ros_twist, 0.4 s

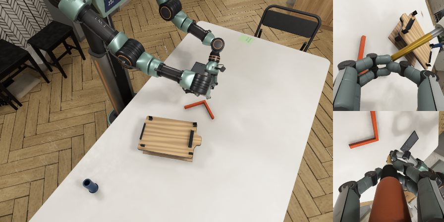R 600 -54 253, -11 60 -79, -67 54 51, 18, tips 0 -18 145, 12 16 146, -12 18 145. L 582 17 156, 16 -76 -63, -51 -61 60, 0, tips 0 5 129, 12 -4 130, -12 -3 131. Base. Camera 828 -720 1088, -32 45 -83, 86 52 -5

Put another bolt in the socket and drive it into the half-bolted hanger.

right_twist: {linear: {x: 0.000, y: 0.000, z: 0.000}, angular: {x: 0.00, y: 0.00, z: 0.00}}
right_gripper: {position: 0.003}
right_thumb: {thumb_x: 0.000, thumb_y: 0.000, thumb_z: 0.000}
right_index: {index_x: 0.000, index_y: 0.000, index_z: 0.000}
right_middle: {middle_x: 0.000, middle_y: 0.000, middle_z: 0.000}
left_twist: {linear: {x: 0.000, y: 0.000, z: 0.000}, angular: {x: 0.00, y: 0.00, z: 0.00}}
left_gripper: {position: 0.001}
left_thumb: {thumb_x: 0.000, thumb_y: 0.000, thumb_z: 0.000}
left_index: {index_x: 0.000, index_y: 0.000, index_z: 0.000}
left_middle: {middle_x: 0.000, middle_y: 0.000, middle_z: 0.000}
cmd_vel: {linear: {x: 0.000, y: 0.000}, angular: {z: 0.000}}
